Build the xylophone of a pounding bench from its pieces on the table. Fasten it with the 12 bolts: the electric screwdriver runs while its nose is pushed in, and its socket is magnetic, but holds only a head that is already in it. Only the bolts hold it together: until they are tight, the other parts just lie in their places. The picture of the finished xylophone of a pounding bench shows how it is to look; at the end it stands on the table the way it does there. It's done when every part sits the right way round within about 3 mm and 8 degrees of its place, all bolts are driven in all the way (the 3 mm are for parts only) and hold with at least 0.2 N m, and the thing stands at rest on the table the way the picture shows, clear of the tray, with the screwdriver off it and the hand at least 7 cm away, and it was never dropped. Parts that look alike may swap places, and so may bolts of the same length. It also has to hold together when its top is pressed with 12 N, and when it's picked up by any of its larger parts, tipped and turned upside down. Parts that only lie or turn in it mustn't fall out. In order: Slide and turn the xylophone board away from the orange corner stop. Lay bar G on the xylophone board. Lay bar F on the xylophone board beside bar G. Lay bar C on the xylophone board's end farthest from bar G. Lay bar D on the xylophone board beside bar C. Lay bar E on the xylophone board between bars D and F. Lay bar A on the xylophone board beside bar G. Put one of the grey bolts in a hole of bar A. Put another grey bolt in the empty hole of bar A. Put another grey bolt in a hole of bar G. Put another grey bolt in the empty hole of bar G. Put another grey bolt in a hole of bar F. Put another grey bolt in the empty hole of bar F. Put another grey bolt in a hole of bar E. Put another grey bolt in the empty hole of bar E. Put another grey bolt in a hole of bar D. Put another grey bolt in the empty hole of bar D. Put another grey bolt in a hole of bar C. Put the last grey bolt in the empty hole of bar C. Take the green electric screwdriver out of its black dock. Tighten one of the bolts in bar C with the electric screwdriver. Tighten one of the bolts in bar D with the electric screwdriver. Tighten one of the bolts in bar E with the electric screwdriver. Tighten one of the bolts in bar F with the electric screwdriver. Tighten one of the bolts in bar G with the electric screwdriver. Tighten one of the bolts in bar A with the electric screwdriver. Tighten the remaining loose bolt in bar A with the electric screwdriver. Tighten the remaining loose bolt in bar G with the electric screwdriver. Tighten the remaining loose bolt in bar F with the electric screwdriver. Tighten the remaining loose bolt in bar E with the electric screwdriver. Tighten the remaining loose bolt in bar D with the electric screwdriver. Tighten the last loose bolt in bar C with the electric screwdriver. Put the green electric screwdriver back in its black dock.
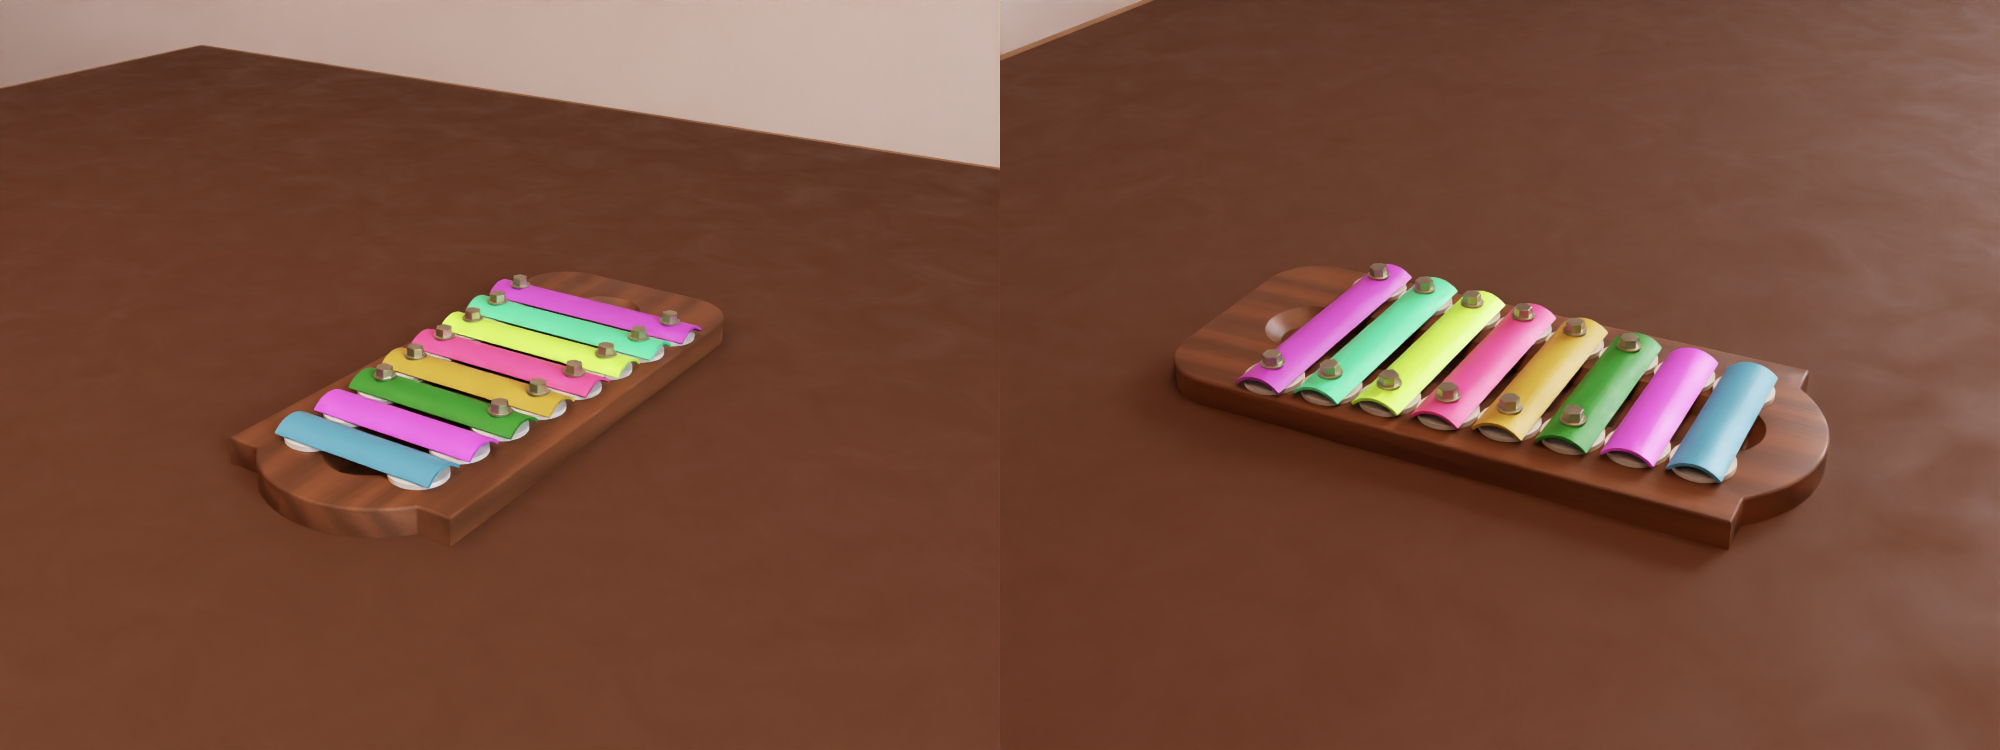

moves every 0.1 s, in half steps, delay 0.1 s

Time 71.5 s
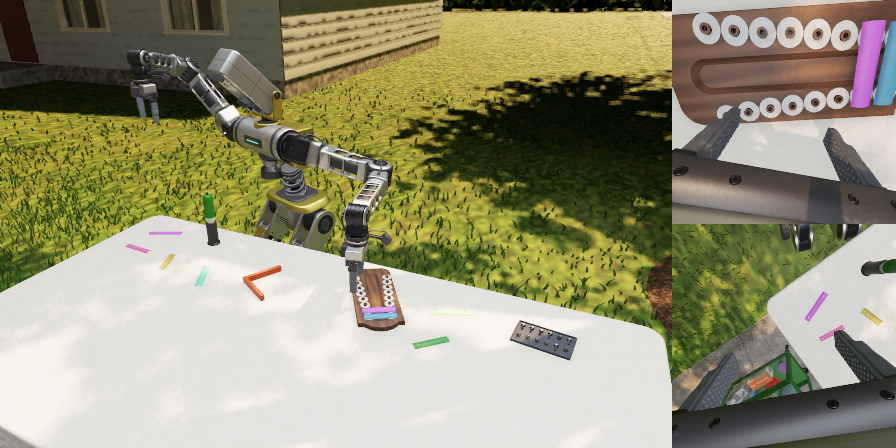C526 R325610706501600500567500426110e349576771 L506701563500600499472499404096e533641630

L398504532501526501460e491496484
L400502531501524501467
L403500531501524501500
L403502534501526501500
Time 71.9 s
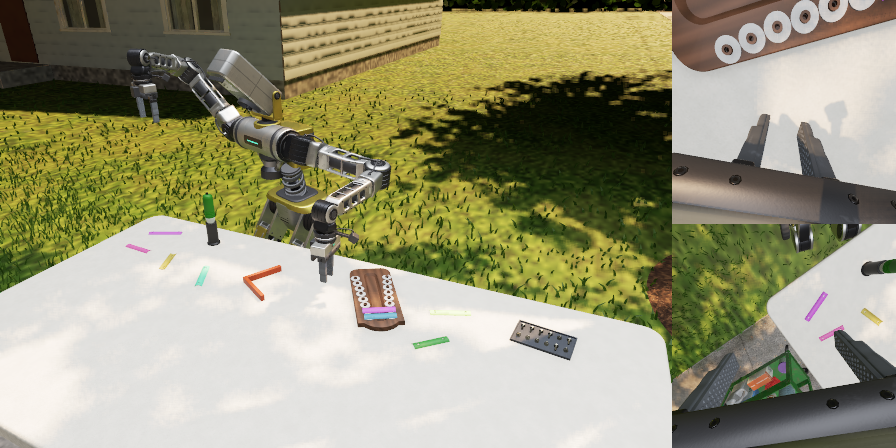C526 R325610706500600500567500426110e349576771 L485701570500600500454500411033e530639626

L400504534500526500500e472490462
L400508534500526500500
L397508531501526501500
L397506534501524501500
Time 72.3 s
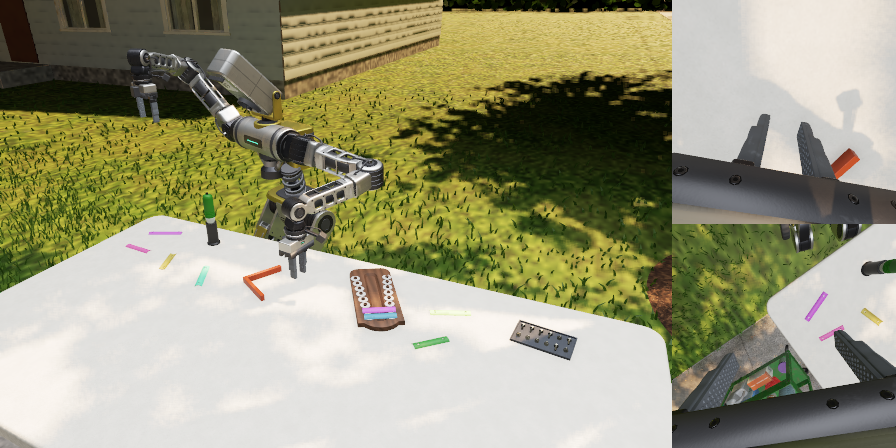C526 R325610706500600500567500426110e349576771 L462703578500600500437500422033e522635615

L396502535500524500500
L398502535500526500500
L398502535500526503500
L400502537500524503500
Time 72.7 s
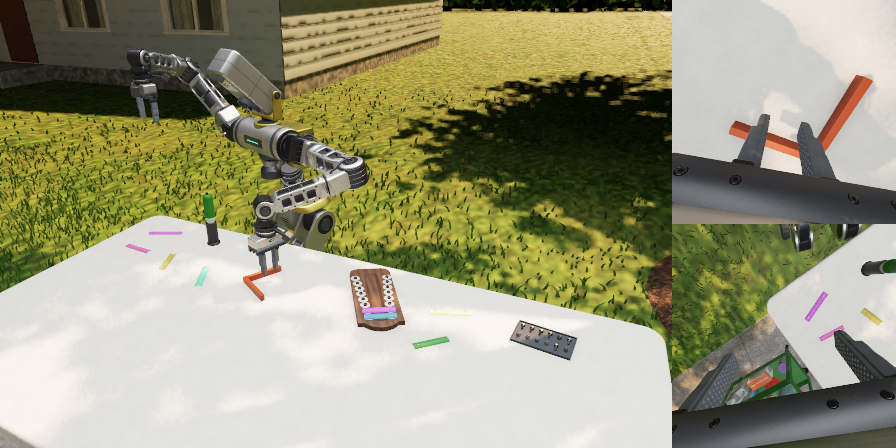C526 R325610706500600500567500426110e349576771 L437703586500600500422500437033e507629603

L400502539500526500500e409476458
L400502539500526500500
L401500538500524500500
L403500542501524501500
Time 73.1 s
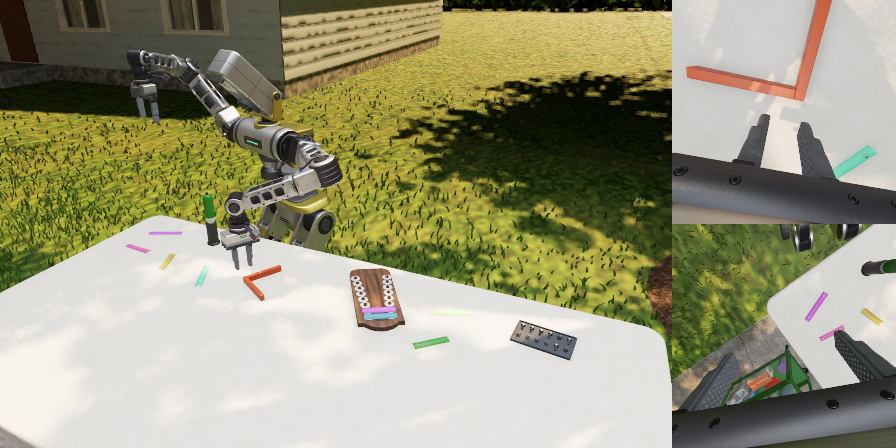C526 R325610706500600500567500426110e349576770 L418704594501600500413501451033e485625595

L402502541500526503500
L400506539500526503500e396492496
L401506538500526500500
L404502535500526500500
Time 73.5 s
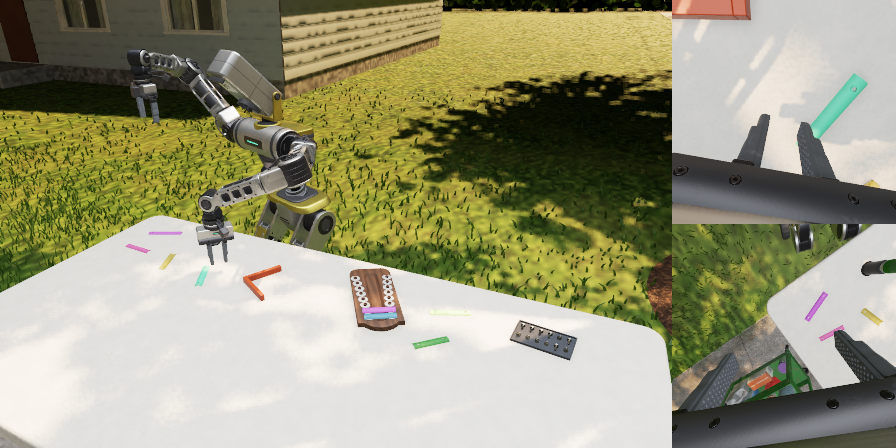C526 R325610706500600500567500426110e349577770 L396705603501600500405501470033e462624594

L404502535500524500500
L403502534499524501500
L401502535500526503500
L401504535501526501500
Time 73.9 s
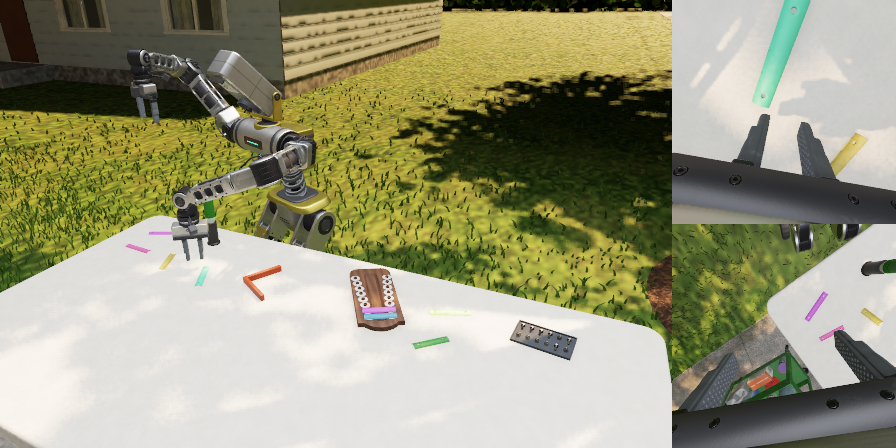C526 R325610706500600500567500426110e349577770 L374705611500600500401500489033e441626599

L404506535500524500500
L415506534499522501500
L432506528499518501500
L460512515499510501500
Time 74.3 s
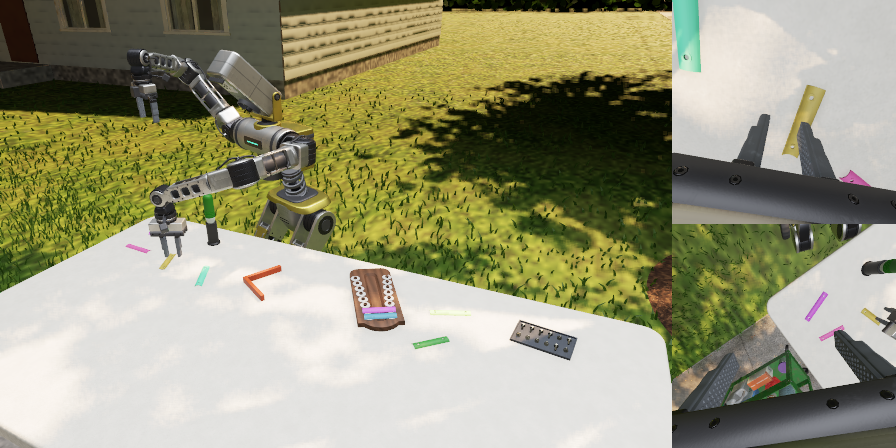C526 R325610706500600500567500426110e349577770 L355706618501600500400501505033e423631609

L483520504
L494518497
L499512499
L500506500
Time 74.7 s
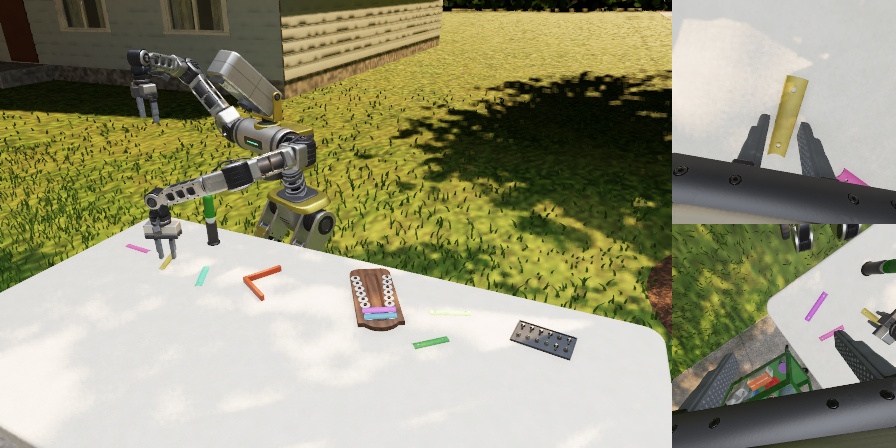C526 R325610706500600500567500426110e349577770 L353710618500600500400500507033e421633611

hold
hold
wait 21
L499502499500502500500
L499506499
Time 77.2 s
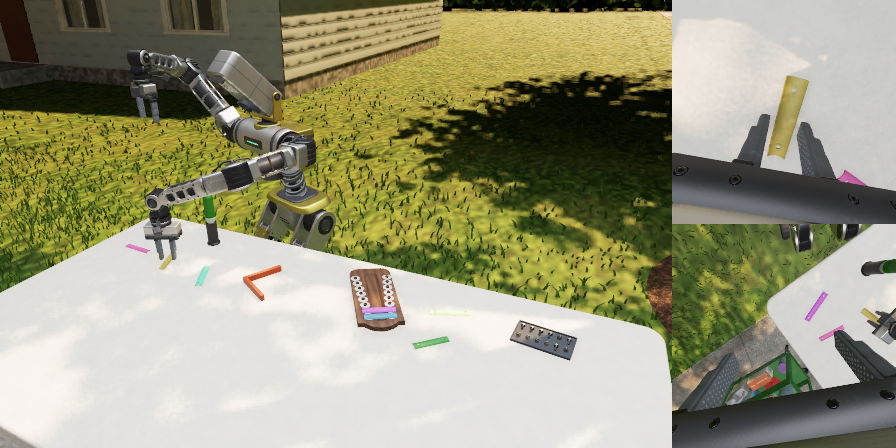C526 R325610706500600500567500426110e349577770 L353710618500600500400500507033e421633611

L497510500503502500500
L500510500
L500508500500500500500
L499504499
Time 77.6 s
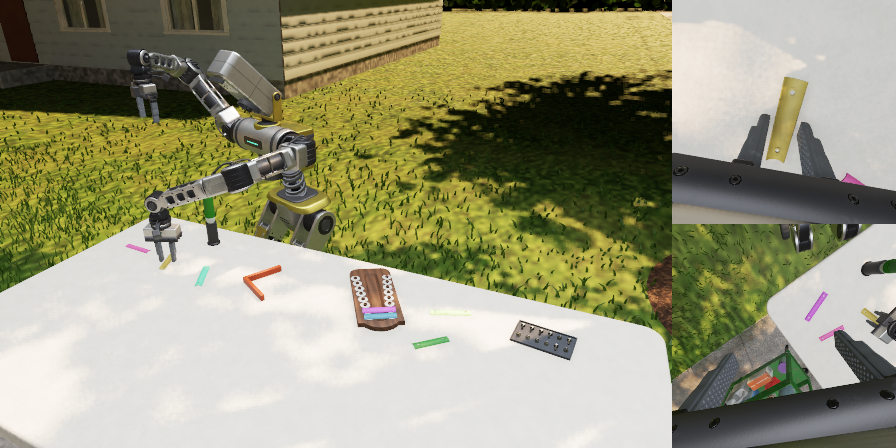C526 R325610706500600500567500426110e349577770 L353712618500600501400500508033e421635611

L499504499
hold
L500504500
hold
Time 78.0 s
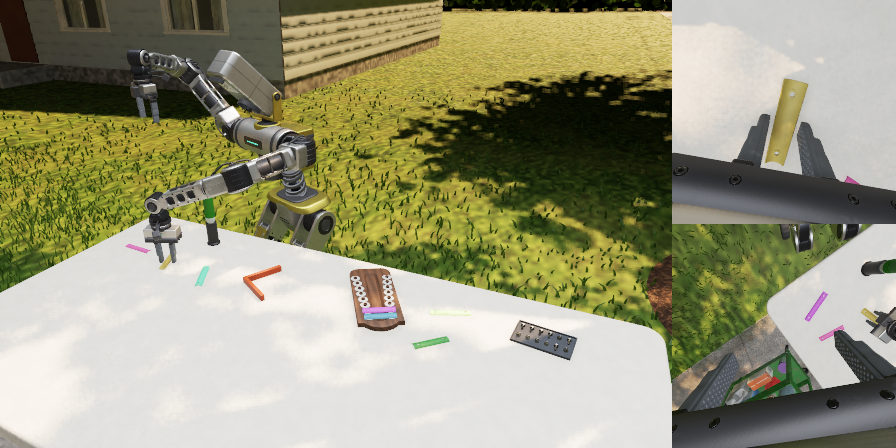C526 R325610706500600500567500426110e349577770 L353713618500600500400500508033e421635611

L500504500
hold
L500506500
L500508500
L500500500
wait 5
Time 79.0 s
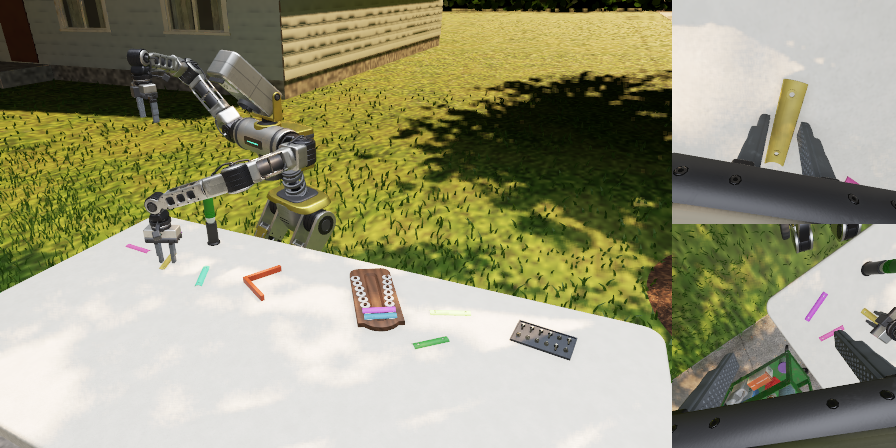C526 R325610706500600500567500426110e349577770 L353713618500600501400500508033e421635611

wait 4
L500500500500500500497
hold
L500500500500500500497
hold
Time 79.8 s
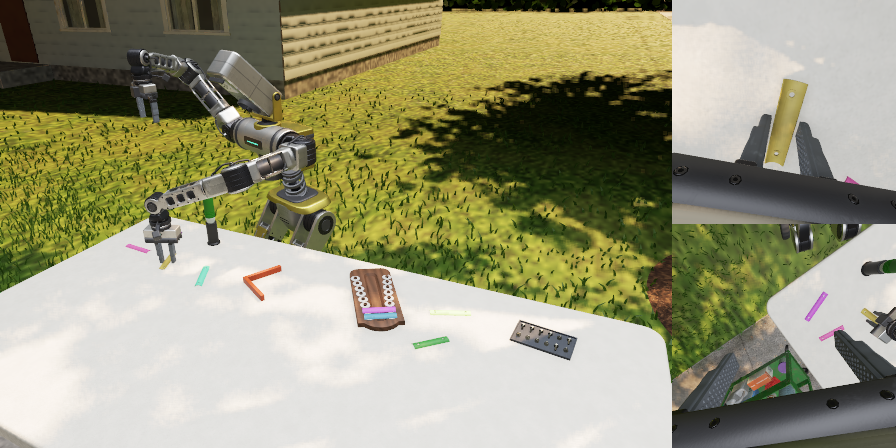C526 R325610706500600500567500426110e349577770 L353713618500600501400500508027e421635611

L500500500500500500497
hold
L500500500500500500497
hold
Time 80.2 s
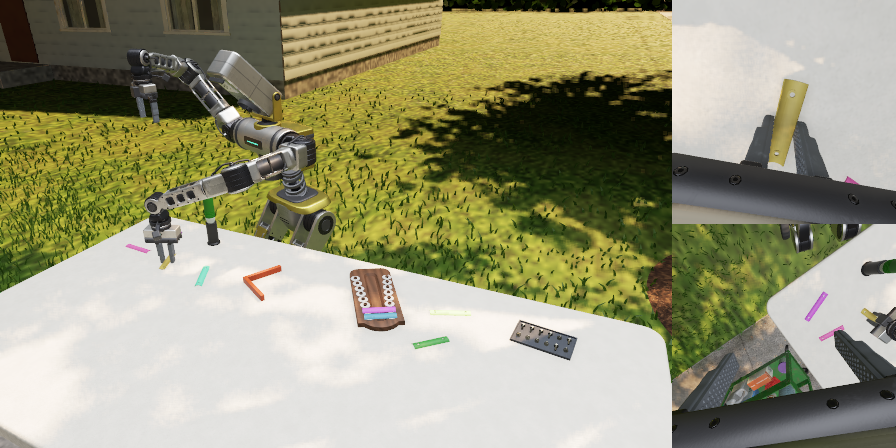C526 R325610706500600500567500426110e349577770 L353713618500600501400500508022e421635611

L500500500500500500497
hold
L500500500500500500497
hold
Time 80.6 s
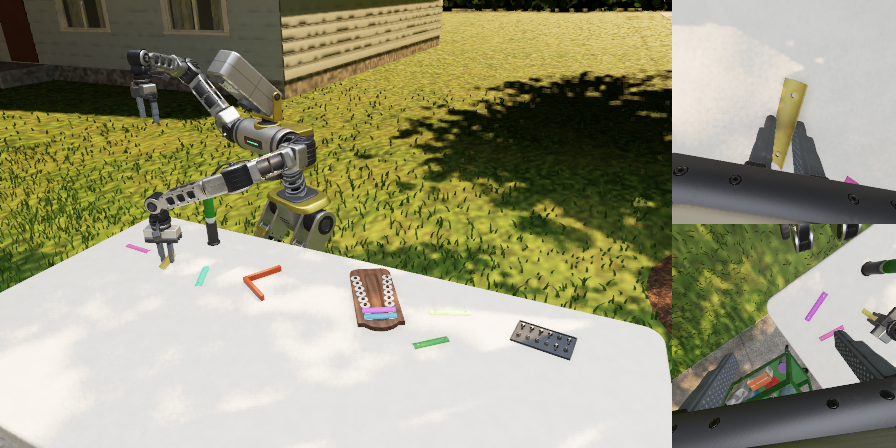C526 R325610706500600500567500426110e349577770 L353713618500600501400500508018e421635611

L500500500500500500497
hold
L500502500500500500497
hold
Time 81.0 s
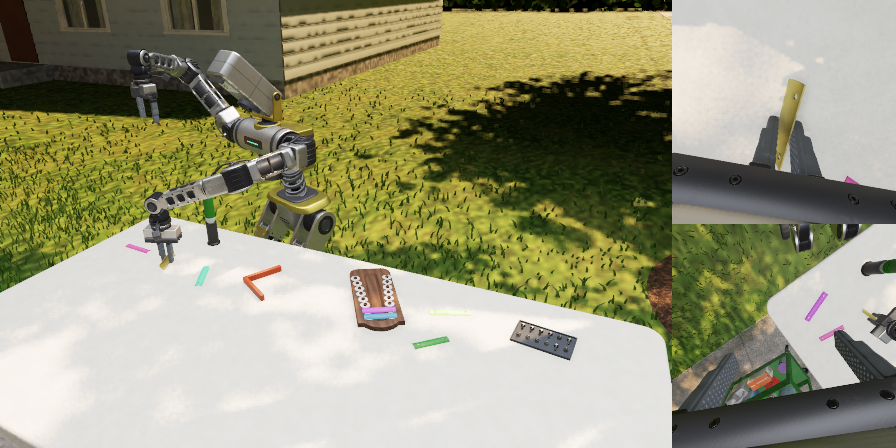C526 R325610706500600500567500426110e349577770 L353713618500600501400500508012e421635611

L500500500500500500497
hold
L500500500500500500503
hold
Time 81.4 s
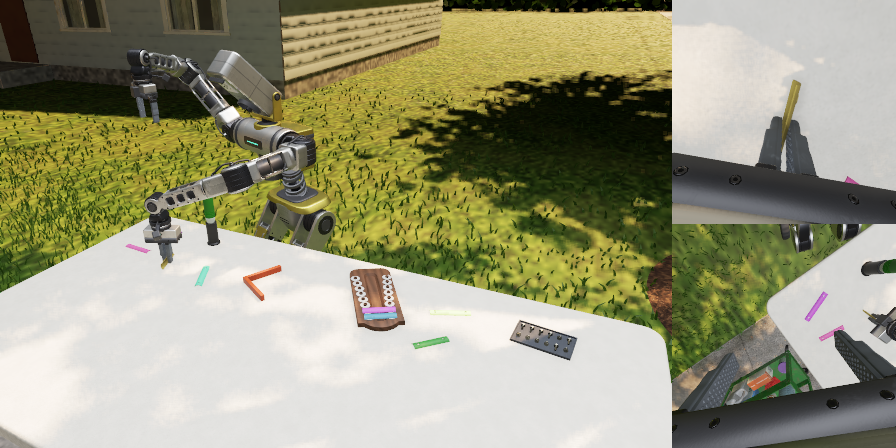C526 R325610706500600500567500426110e349577770 L353713618500600501400500508007e421635611

hold
hold
hold
hold
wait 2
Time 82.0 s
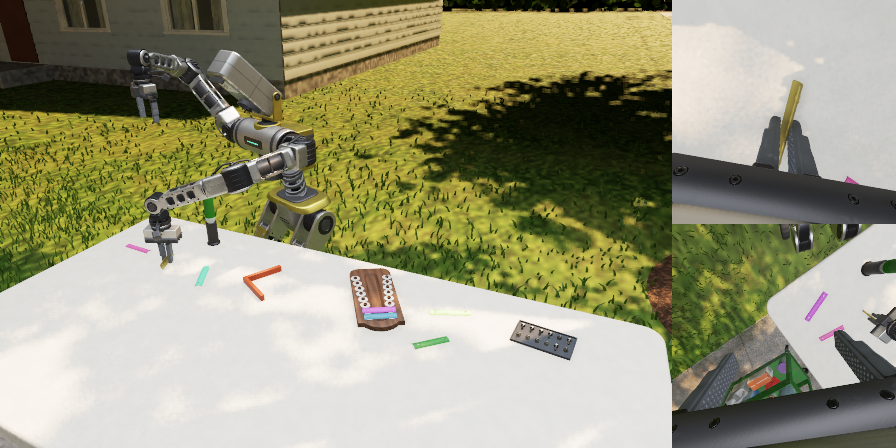C526 R325610706500600500567500426110e349577770 L353713618500600501400500508010e421635611

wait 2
L500500500500500500497
L500500500500500500507
L500500500500500500497
L500500500500500500497
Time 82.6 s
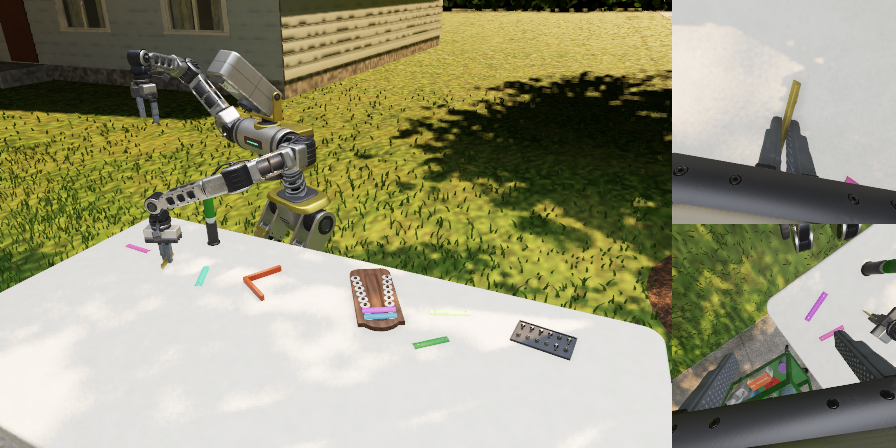C526 R325610706500600500567500426110e349577770 L353713618500600501400500508006e421635611

hold
hold
hold
L500500500500500500507
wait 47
L500496500
L500488500
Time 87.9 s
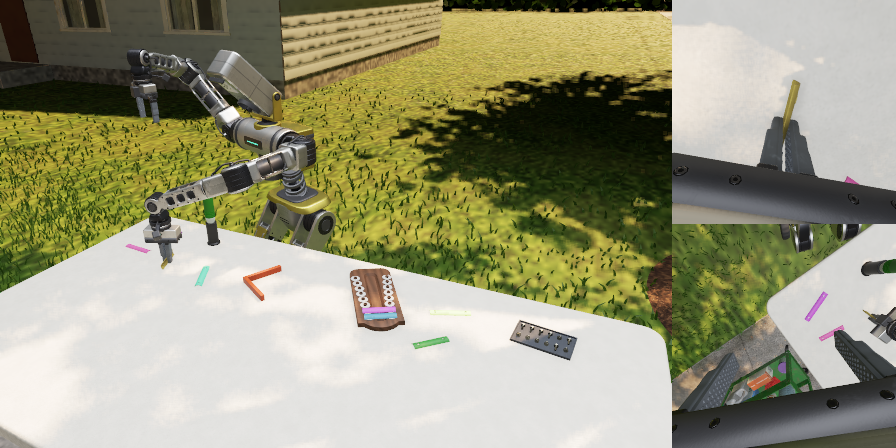C526 R325610706500600500567500426110e349577770 L353713618500600501400500508006e421635611

L500474500
L504460498
L515458495499496499500
L536472487496488499500
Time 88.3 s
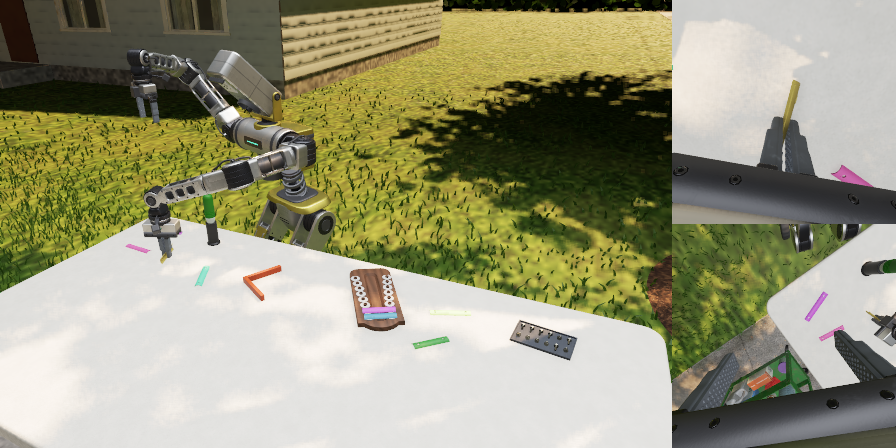C526 R325610706501600500567500426110e349577770 L354705618500600500400500506006e423631609

L560488476494482500500
L583496464493478499500
L594500461492474500500
L593500460492472500500
